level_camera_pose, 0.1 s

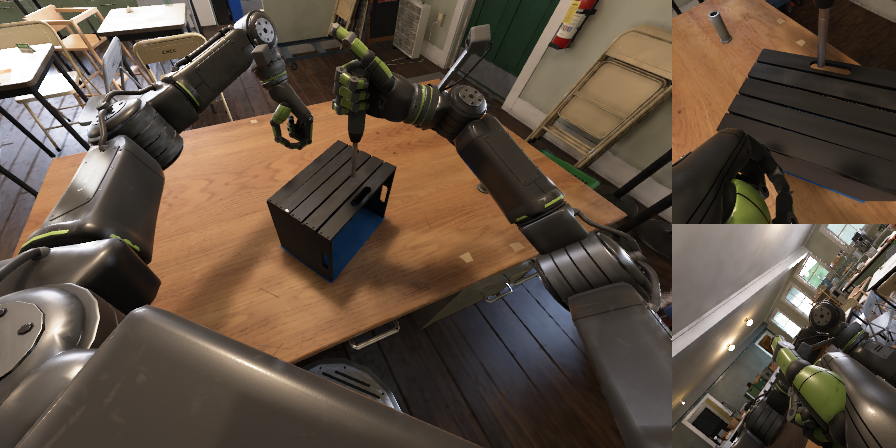R -14 177 371, -83 -11 -55, -54 -13 83, 0, tips 64 95 80, 22 35 62, 5 32 57, -11 29 54, -28 42 70. L -111 378 497, -29 88 -39, -93 -35 -9, 0, tips 18 -38 106, 19 -51 108, 6 -44 67, -10 -41 60, -21 -40 55. Base. Camera 608, 0 81 59, 100 0 0
R497544343417489445446487583000t500500500i500500500m500500500r500500500l500500500 L472594374471588461407465491000t500500500i500500500m500500500r500500500l500500500 B500500500

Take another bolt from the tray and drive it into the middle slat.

R497544343417490445446487583000t499500500i500501499m500503499r500503497l500500499 L481594375474593472403475507000t500498499i500503498
